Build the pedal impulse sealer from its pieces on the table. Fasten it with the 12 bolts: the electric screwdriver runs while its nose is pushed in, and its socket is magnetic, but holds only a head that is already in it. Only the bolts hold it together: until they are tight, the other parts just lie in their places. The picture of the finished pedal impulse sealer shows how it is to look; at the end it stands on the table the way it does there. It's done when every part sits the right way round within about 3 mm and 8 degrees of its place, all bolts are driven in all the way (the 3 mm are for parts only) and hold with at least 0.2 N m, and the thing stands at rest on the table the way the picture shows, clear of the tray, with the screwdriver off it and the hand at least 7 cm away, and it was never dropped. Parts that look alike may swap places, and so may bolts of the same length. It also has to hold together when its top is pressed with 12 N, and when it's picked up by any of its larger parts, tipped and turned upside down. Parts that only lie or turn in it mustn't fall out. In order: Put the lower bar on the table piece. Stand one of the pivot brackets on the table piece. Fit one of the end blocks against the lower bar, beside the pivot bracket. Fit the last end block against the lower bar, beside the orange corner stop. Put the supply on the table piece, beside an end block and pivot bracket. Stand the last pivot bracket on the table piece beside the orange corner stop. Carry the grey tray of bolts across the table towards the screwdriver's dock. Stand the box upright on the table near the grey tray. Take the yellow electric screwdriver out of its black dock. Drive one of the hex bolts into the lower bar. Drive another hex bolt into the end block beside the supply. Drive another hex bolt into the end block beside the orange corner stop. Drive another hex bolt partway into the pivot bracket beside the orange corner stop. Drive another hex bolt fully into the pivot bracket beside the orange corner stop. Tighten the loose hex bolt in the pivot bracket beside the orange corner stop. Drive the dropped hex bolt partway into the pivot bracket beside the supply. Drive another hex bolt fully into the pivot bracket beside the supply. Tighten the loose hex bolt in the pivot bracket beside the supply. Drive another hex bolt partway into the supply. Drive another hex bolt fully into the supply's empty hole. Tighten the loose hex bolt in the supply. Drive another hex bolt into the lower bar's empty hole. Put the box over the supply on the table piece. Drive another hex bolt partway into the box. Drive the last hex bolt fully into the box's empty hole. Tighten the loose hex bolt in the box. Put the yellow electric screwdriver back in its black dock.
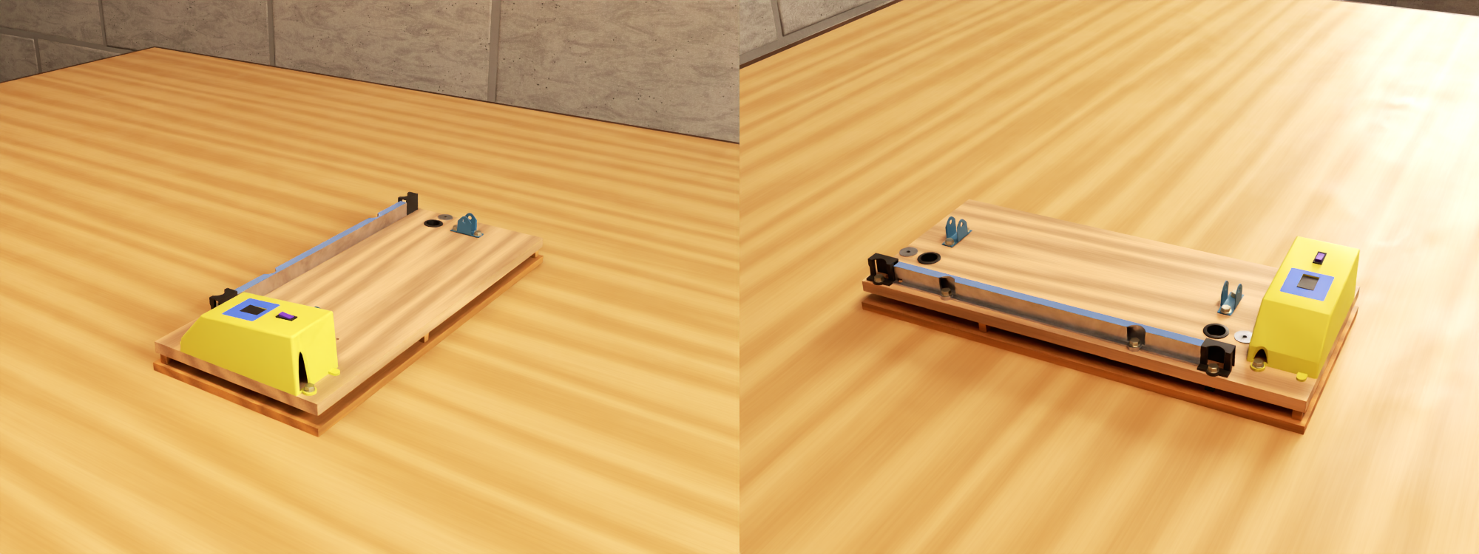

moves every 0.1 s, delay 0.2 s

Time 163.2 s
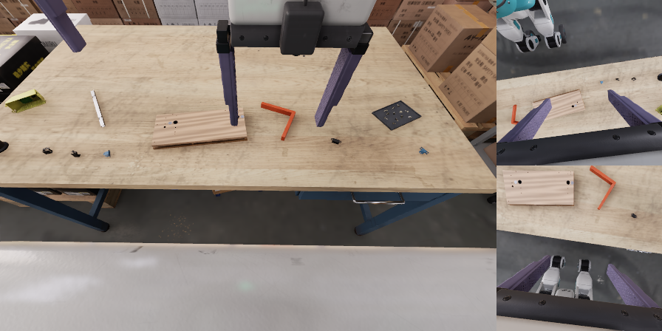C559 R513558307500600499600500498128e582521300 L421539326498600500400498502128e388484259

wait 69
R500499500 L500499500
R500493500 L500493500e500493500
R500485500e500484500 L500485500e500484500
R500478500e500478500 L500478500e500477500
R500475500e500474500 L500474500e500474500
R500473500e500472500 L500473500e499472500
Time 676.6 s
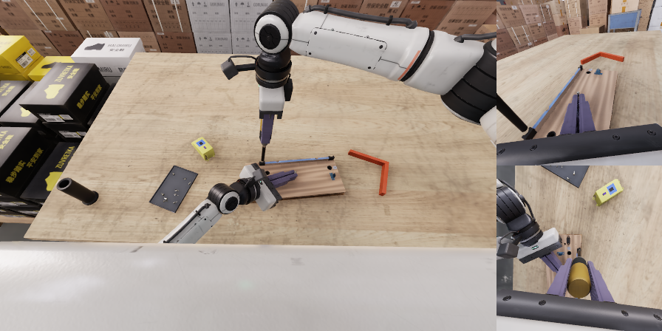C559 R514603338501600499504501600034e579538302 L538640325579543545550500413002e436609239

R528483487500530500500 L500495500
R534490484500533500500 L500498500
R536496483499535500500e535497485 L500499500
R534500483499534500500
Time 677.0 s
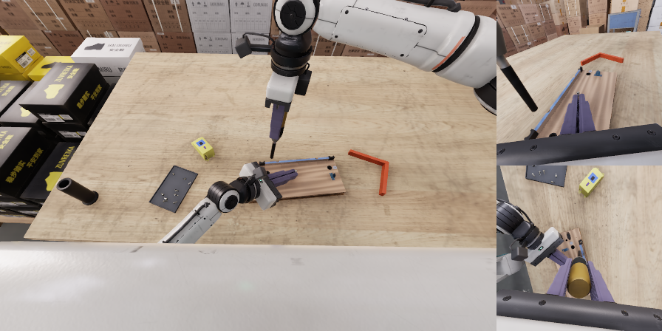C559 R522595334501600500538500593034e588535299 L538638325578543545550500413002e436609238

R527503487499529500500
R520505491499523500500
R511506495499514499500
R504504498500507499500
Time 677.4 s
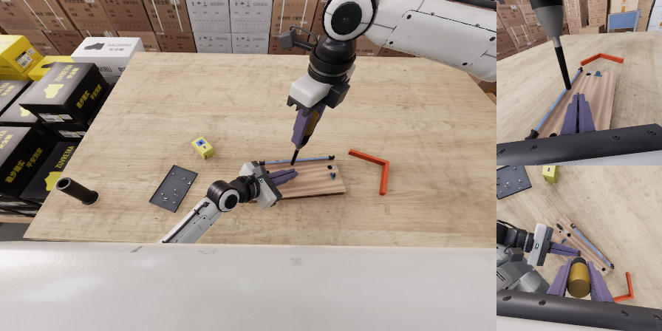C559 R536594327500600499578500563034e603534292 L538637325579543545549500413002e436609238

R501502499
hold
hold
hold
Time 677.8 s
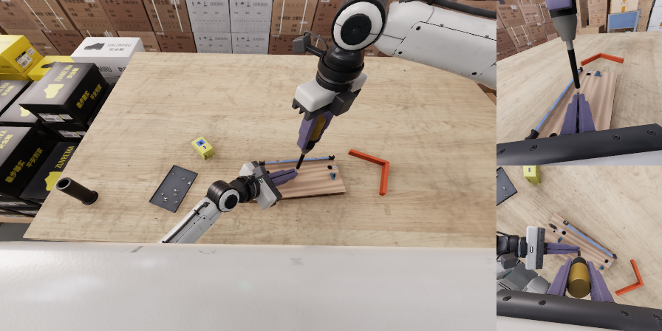C559 R539596325501600499586500551034e605535290 L538637325579543545550500413002e436609238

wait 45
R500500500
R500503500
R500505500
R500506500
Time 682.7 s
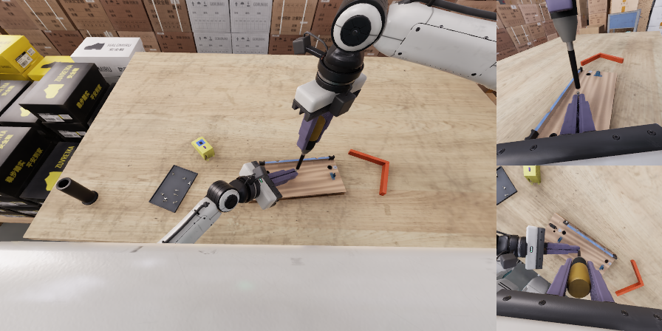C559 R539597325501600499586500551034e605535290 L538637325579543545550500413002e436609238

R500506500 L500499499
R500504500
R500501501
hold
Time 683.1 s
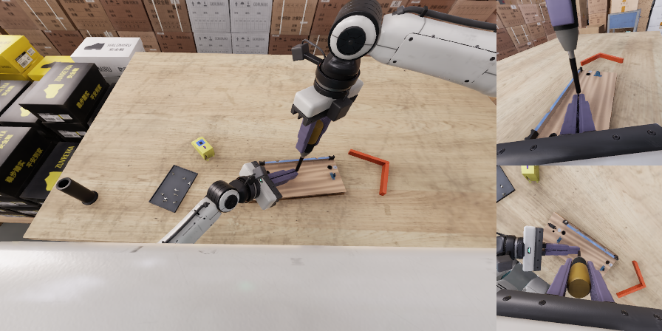C559 R539600325501600499586500551034e605537290 L538637325578543544549500413002e436609238

R500500500
hold
hold
hold
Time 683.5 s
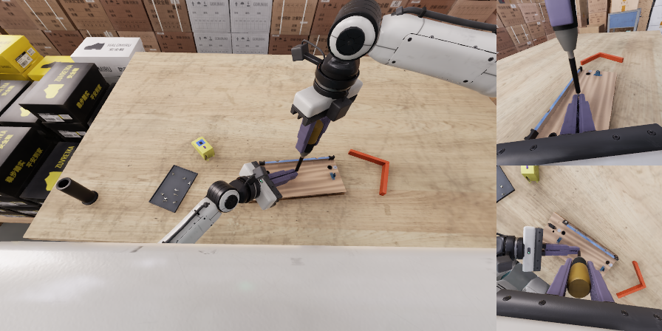C559 R539600325501600499586500551034e605537290 L538638325578544544550500413002e436609238

hold
R500500500500495501500
R500500500500484501500
R499500499501476500500
R499500499501474500500e500496500 L500499500
R500500500500474500500
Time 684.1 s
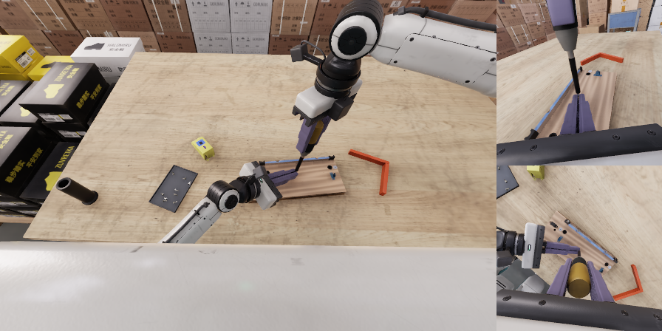C559 R540600325500600499580501561034e605537290 L538637325578543544550500413002e436609238

R500500500500474500500
R500500500500479500500
R500499500500490500500
hold
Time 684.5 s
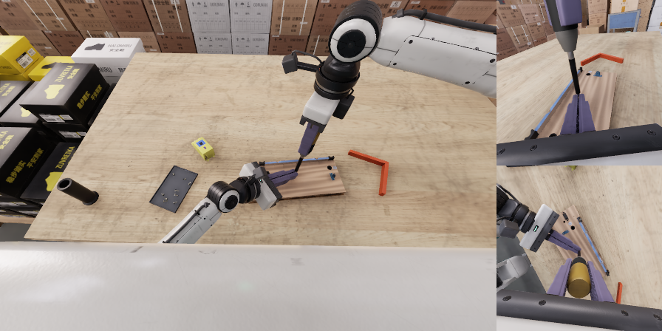C559 R540600325500600500549500587034e606537290 L538638325578543545550500413001e436609238

R500499500500500500500
hold
hold
hold
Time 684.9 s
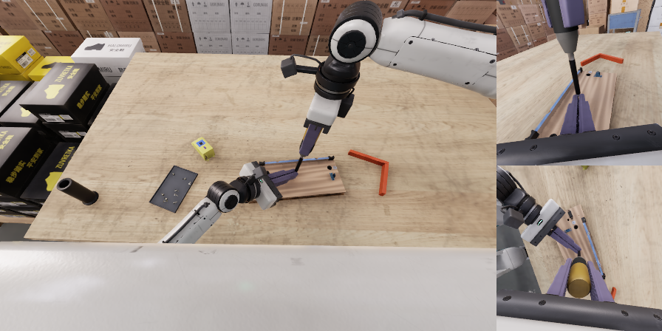C559 R540600325501600500541500591034e606537290 L538638325579543545550500413001e436609238

hold
hold
hold
hold
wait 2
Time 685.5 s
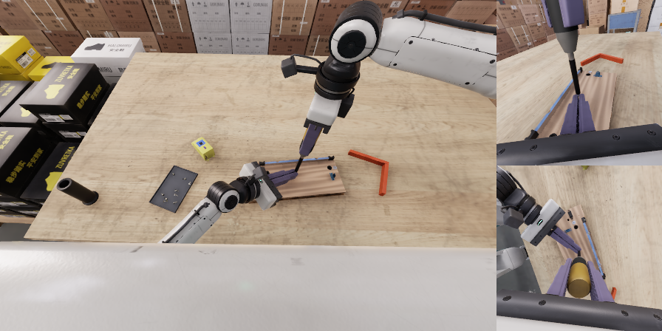C559 R540600325500600499541500591034e606537290 L538638325579543545550500413001e436609238

hold
hold
hold
hold
hold
hold
hold
L500500500
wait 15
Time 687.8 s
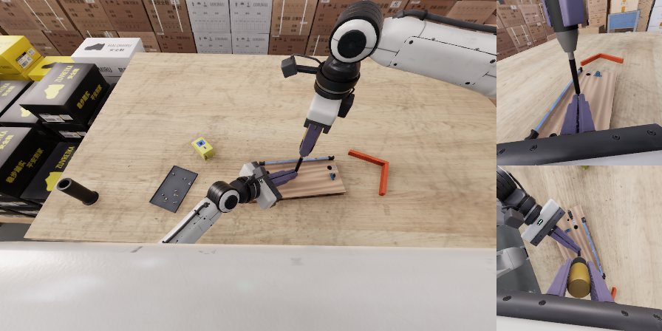C559 R540600325500600500541500591034e606537290 L538638325579543545549500413002e436609238

hold
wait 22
L500501500500500500514
L500501500500500500508
hold
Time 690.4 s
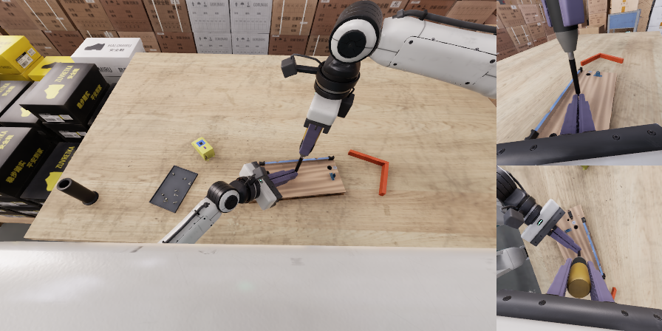C559 R540600325500600500541500591034e606537290 L538638325579543545550500413002e436609238

L500500500
hold
hold
hold
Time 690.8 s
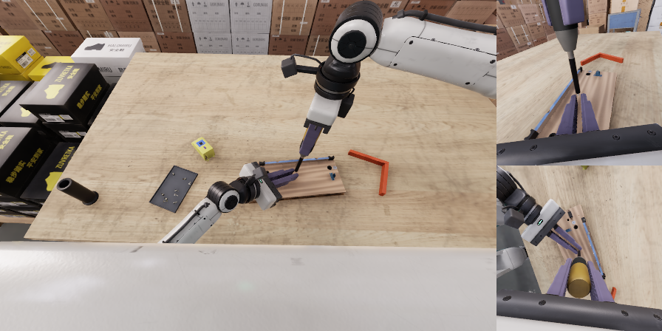C559 R540600325500600500541500591034e606537290 L538638325578543545550500413009e436609238

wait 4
R500496500 L497499498
R500493500 L494497496
R499491500 L488494494499501502500
R501490501 L481490494497502505500e493500495
R507493504 L472488495494504511500
